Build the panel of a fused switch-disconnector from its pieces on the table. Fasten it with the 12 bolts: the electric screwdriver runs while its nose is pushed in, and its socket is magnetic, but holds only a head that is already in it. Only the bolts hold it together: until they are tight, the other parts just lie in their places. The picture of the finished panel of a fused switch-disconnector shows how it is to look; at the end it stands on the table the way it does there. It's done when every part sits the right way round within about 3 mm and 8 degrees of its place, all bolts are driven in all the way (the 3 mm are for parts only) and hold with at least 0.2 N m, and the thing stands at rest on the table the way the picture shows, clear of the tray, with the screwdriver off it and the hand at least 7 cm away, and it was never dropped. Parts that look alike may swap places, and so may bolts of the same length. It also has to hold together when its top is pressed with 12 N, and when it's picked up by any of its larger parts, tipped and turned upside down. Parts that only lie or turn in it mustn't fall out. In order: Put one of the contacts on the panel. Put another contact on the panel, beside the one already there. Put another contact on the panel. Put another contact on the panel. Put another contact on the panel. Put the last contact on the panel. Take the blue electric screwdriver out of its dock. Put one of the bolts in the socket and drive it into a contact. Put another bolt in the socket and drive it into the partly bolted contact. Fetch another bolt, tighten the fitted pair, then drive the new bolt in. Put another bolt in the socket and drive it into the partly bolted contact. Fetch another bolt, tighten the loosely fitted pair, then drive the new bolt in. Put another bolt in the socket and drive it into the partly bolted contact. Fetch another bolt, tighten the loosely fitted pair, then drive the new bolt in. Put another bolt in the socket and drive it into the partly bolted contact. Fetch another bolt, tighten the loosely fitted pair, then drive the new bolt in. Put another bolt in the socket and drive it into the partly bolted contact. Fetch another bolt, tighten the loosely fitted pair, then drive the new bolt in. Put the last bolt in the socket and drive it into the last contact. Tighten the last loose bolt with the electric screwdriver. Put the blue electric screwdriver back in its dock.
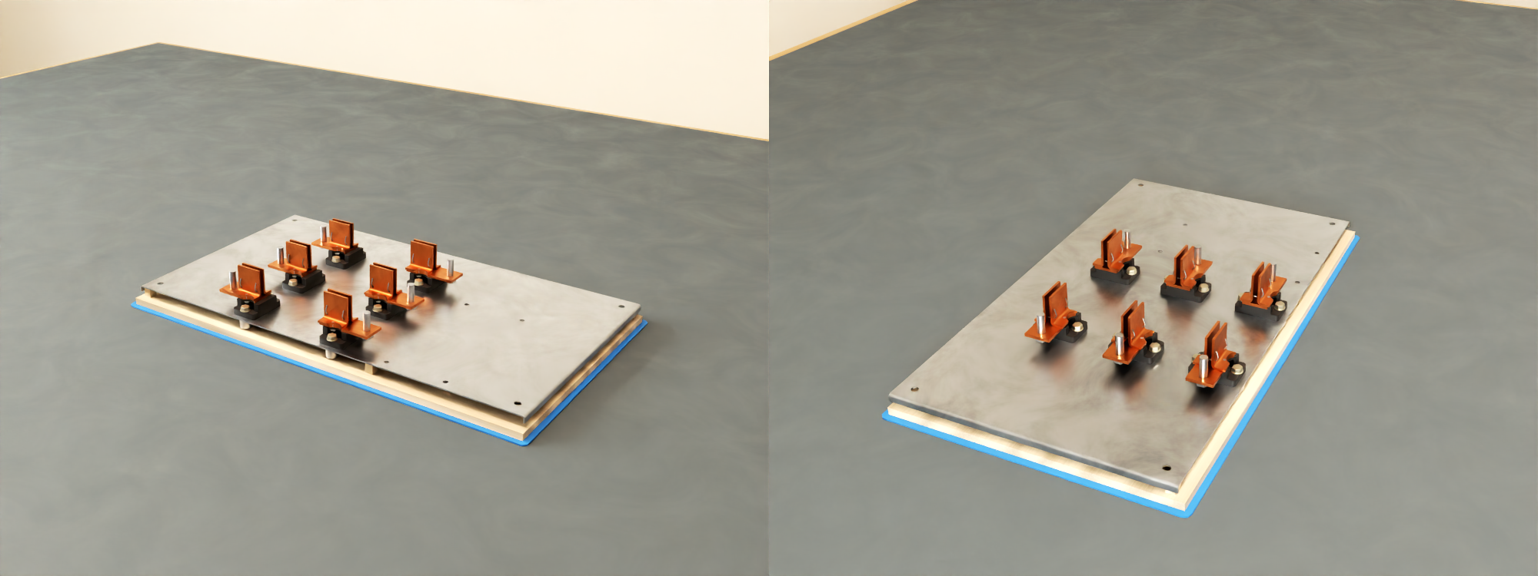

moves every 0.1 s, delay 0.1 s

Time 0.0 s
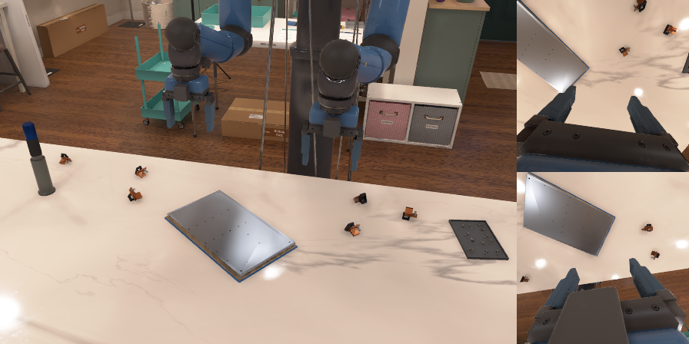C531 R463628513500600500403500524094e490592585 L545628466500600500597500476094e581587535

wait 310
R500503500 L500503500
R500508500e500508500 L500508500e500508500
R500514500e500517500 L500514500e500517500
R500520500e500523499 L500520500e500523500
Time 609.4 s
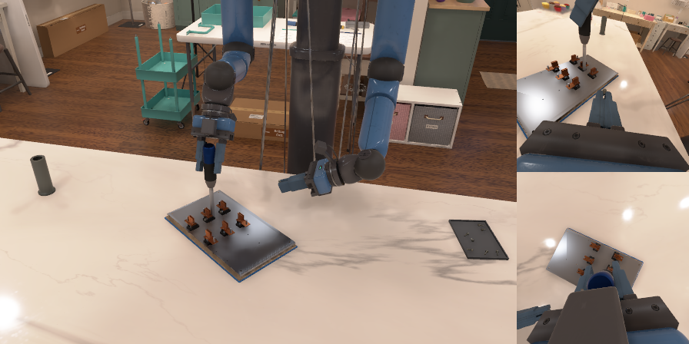C531 R475647490488586450403500524035e491606598 L520665501411541521524500597003e594607558

hold
R500501500
hold
hold
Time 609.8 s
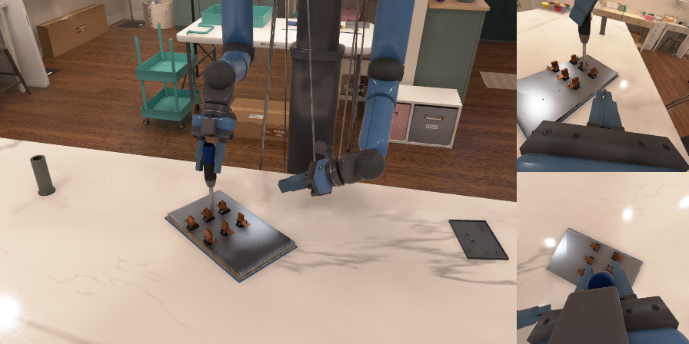C531 R475647490488586451403500524035e491606598 L520665501411541521524500597003e594607558

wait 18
R500500500
R500498500
R500497500
R500495501
R500494501
R500495501
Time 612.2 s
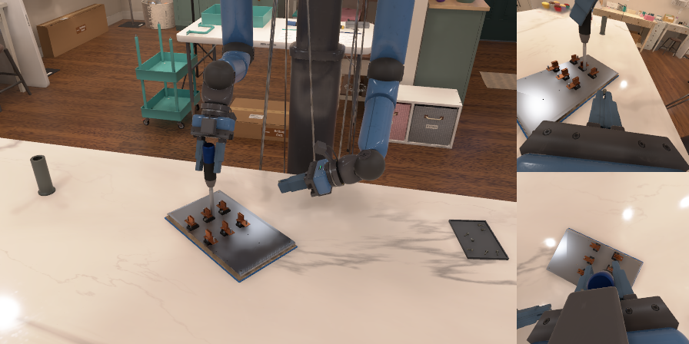C531 R475646490488586451403500524035e491606598 L520665501411541521524500597003e594607558

hold
hold
hold
hold
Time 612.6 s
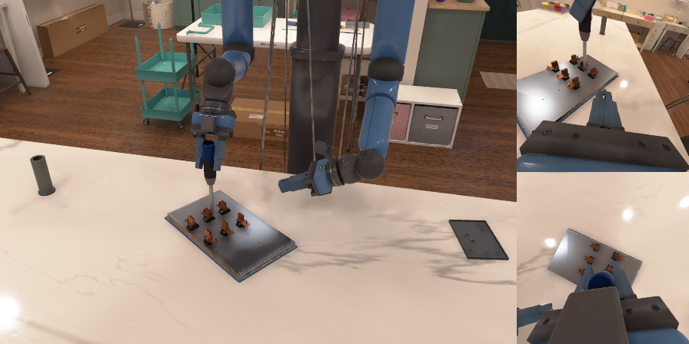C531 R475645490488586451403500524035e491606598 L520665501411541521524500597003e594607558

hold
hold
hold
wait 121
R500495500
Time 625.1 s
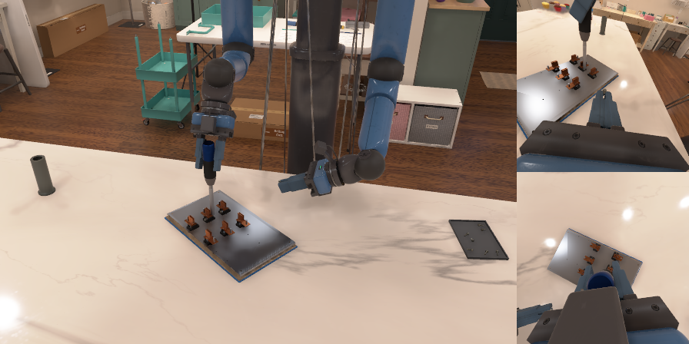C531 R475645490488586451403500524035e491606598 L520665501411541521524500597003e594607558

R500487501
R503478501
R509472501
R518470503
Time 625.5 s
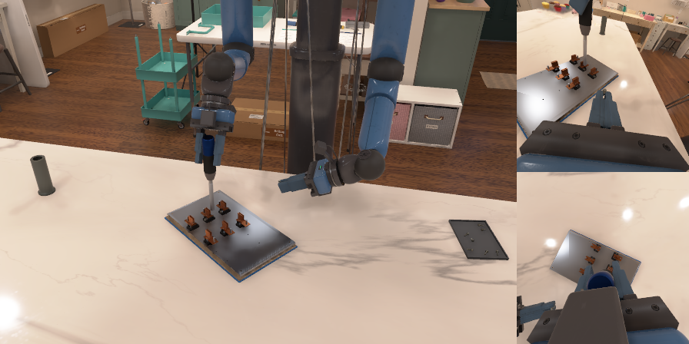C531 R476640490488586451403500524035e491606597 L520665501411541521524500597003e594607558

R531472505
R541475506
R546477506
R546478506
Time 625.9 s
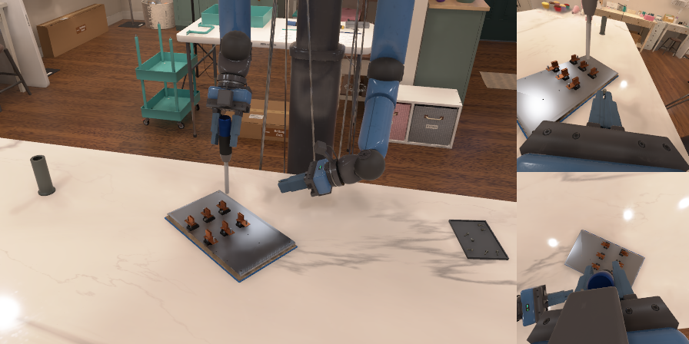C531 R488628492487586451403499524035e489606596 L520665501411541521524500597003e594607558

R546478507
R544480508
R539484507
R532490506
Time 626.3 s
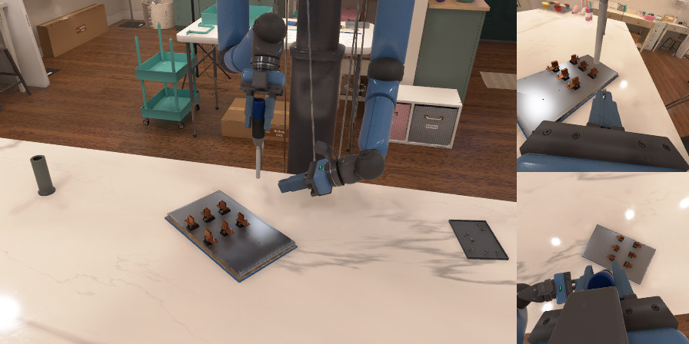C531 R507619495487586450403499524035e488607589 L520665501411541521524500597003e594607558

R523497504
R515501502
R507501501
R502500501
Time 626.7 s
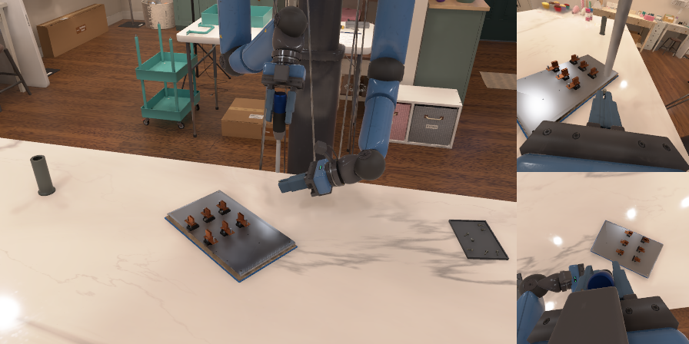C531 R518617497487586451403499524035e490607585 L520665501411541521524500597003e594607558

hold
hold
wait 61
R500501500
R501507501
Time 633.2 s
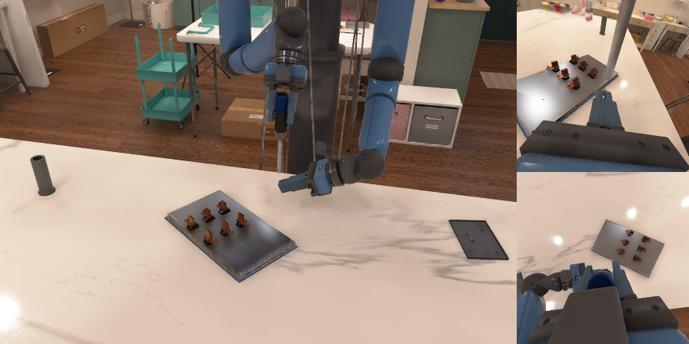C531 R519617497488586451403500524035e490607585 L520665501411541521524500597003e594607558

R502512501
R501512501
R500509500
R500506500
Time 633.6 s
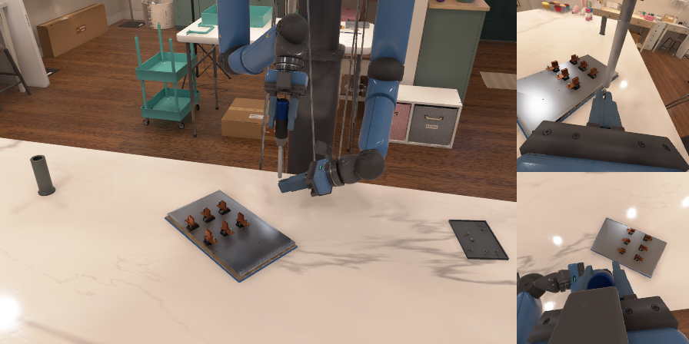C531 R519622497487586451403499524035e489607587 L520665501411541521524500597003e594607558

R500504500
R500502501
R500501501 L500499500500500502500
R500501501 L500498501502500509500
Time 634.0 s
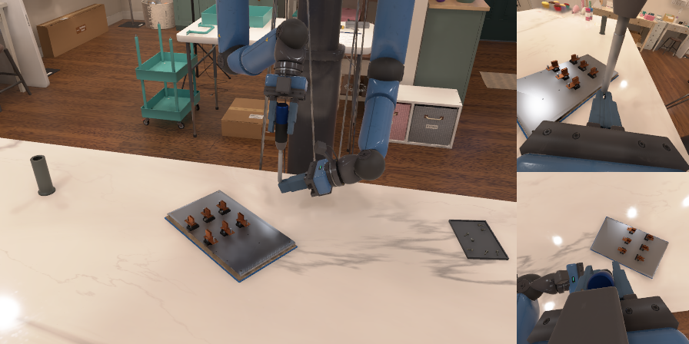C531 R519624497488586450403500524035e488607588 L520665501411541521524500597003e594607558

R499502501 L499498501504500515500
L498498501505500518500
L498498500505500519509
L498498500504500518500
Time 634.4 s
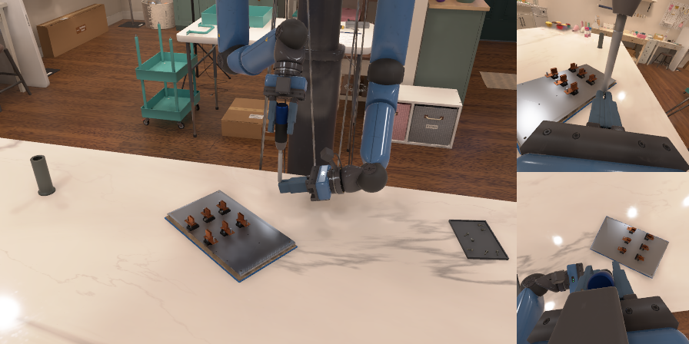C531 R519624497488586451403500524035e488607588 L520665502405523523524500597003e592607552

L498497500503500516500
R500499500 L499497500502500509500
R499497501
R499498501
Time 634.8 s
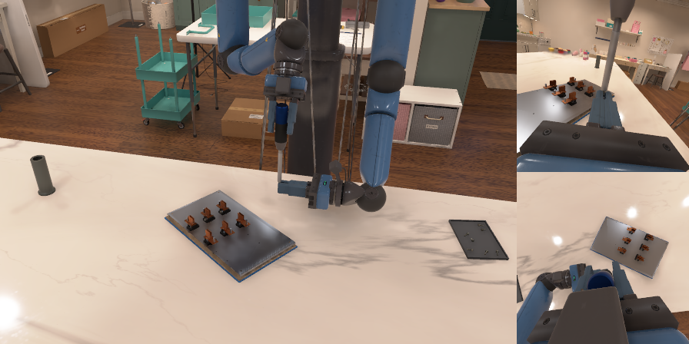C531 R519624497488586450403500524035e488607588 L519665501403501523523500597003e589604539

hold
R500501500
R500503500
R500504500
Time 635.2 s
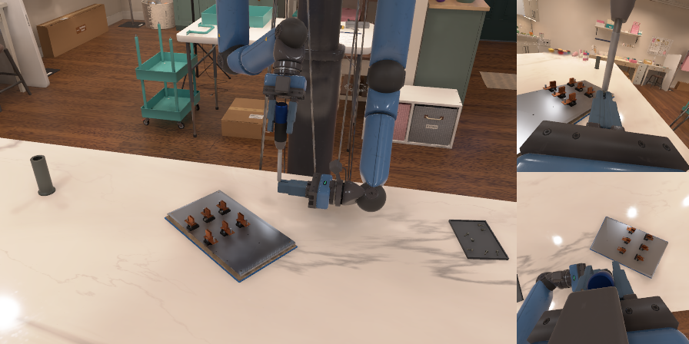C531 R519624497488586451403500524035e488607588 L519664502403501523523500597003e589604540

R500505500
R499505501
R499504501 L500498501
R500504500
